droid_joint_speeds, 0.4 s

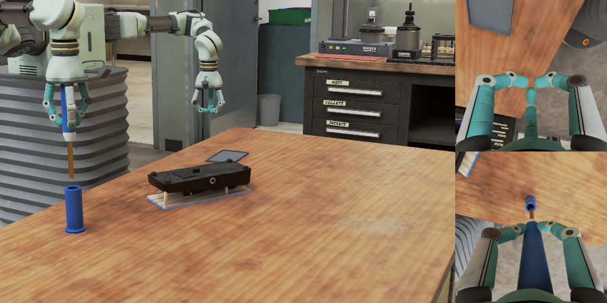R joints 122 65 -122 83 -112 108 -96, 482 -497 263, 1 -1 -100, -24 -97 1, 22, tips 0 -17 146, 19 9 146, -17 10 146. L joints 92 70 -104 125 -126 95 -104, 377 345 120, 1 0 -100, -64 -77 0, 12, tips 0 14 132, 12 -7 132, -12 -7 133. Torso joints 350. Base. Camera 1457 -1616 576, -44 86 -26, 89 46 0

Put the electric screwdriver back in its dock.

[-0.25, 0.04, 0.06, 0.05, 0.03, -0.26, 0.16, 0.95, 0.000, 0.000, 0.000, 0.000, 0.000, 0.000, 0.000, 0.000, 0.000, 0.00, 0.00, 0.00, 0.00, 0.00, 0.00, 0.00, 0.91, 0.000, 0.000, 0.000, 0.000, 0.000, 0.000, 0.000, 0.000, 0.000, 0.000, 0.000, 0.000, 0.000]
